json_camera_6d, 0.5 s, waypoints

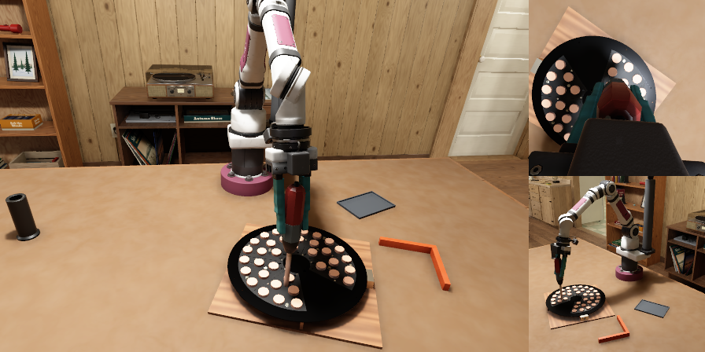R 50 86 591, 4 97 22, -95 10 -29, 32. Camera 520, 4 -89 -46
{"arm": {"position": [0.050, 0.086, 0.591], "rotation": [0.304, 0.199, -0.932, -0.952, 0.100, -0.289], "gripper": 0.032}}

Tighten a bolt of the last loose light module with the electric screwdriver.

{"arm": {"position": [0.050, 0.084, 0.590], "rotation": [0.326, 0.197, -0.925, -0.945, 0.111, -0.309], "gripper": 0.020}}
